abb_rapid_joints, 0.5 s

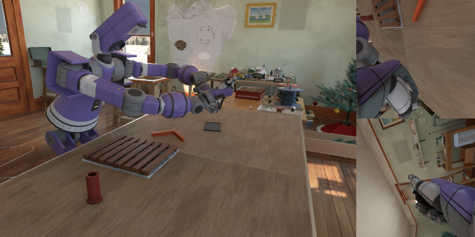R joints 105 -4 -82 50 92 37 106, 693 195 1100, 10 67 73, 99 3 -16, 0, tips 67 95 79, 21 34 77, 6 29 63, -11 27 58. L joints 113 62 -83 103 76 -38 -85, 648 235 913, 88 14 -44, 8 89 45, 0, tips 18 -40 106, 19 -52 108, 7 -45 62, -10 -43 56. Torso joints 329. Base. Camera 970 -969 1237, -40 87 -29, 90 43 2
T_ROB_R: MoveAbsJ [104.8,-3.9,-82.4,50.3,91.6,37.1,106.5], vmax, fine, tool0;
T_ROB_R: g_MoveTo 0.0;
T_ROB_R: Set_thumb [66.7,94.8,79.4];
T_ROB_R: Set_index [20.9,34.5,76.7];
T_ROB_R: Set_middle [5.6,29.0,63.1];
T_ROB_R: Set_ring [-11.3,27.2,58.2];
T_ROB_L: MoveAbsJ [113.1,62.4,-83.4,102.5,75.7,-38.2,-84.8], vmax, fine, tool0;
T_ROB_L: g_MoveTo 0.0;
T_ROB_L: Set_thumb [17.7,-40.4,106.3];
T_ROB_L: Set_index [19.0,-52.4,108.2];
T_ROB_L: Set_middle [6.6,-45.1,62.4];
T_ROB_L: Set_ring [-9.9,-42.9,55.6];
Set_torso [328.5];
Set_base [0.0,0.0,0.0];

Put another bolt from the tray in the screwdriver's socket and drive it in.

T_ROB_R: MoveAbsJ [104.8,-3.8,-82.3,50.6,91.9,36.9,106.1], vmax, fine, tool0;
T_ROB_R: Set_thumb [63.7,96.0,79.3];
T_ROB_R: Set_index [21.1,34.3,73.2];
T_ROB_R: Set_middle [5.5,31.0,60.9];
T_ROB_R: Set_ring [-11.0,28.6,57.1];
T_ROB_L: MoveAbsJ [112.3,62.2,-83.3,105.8,63.1,-39.0,-72.5], vmax, fine, tool0;
T_ROB_L: Set_thumb [19.7,-56.3,95.4];
T_ROB_L: Set_index [22.4,-38.3,98.1];
T_ROB_L: Set_ring [-9.9,-42.4,56.1];
Set_base [-0.2,0.0,0.0];
